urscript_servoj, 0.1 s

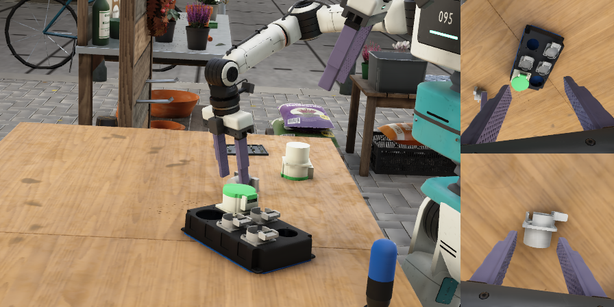R joints 76 56 -98 86 85 -82 6, 429 -379 811, -20 -9 -98, -42 91 0, 61. L joints 129 31 -100 121 109 -69 49, 377 29 1123, 26 -22 -94, 64 77 0, 80. Torso joints 396. Base. Camera 943 1292 1363, -28 -92 -27, -96 27 6
servoj([1.3216, 0.9799, -1.7156, 1.5067, 1.4786, -1.4314, 0.1132]) # right
rq_move(134) # right
servoj([2.2546, 0.5371, -1.7478, 2.1106, 1.9076, -1.2065, 0.8465]) # left
rq_move(96) # left
set_torso([0.396])
set_base([0.000, 0.000, 0.0000])

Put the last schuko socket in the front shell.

servoj([1.2806, 0.9740, -1.7210, 1.4890, 1.4617, -1.3875, 0.0990]) # right
set_base([0.000, 0.000, -0.0001])
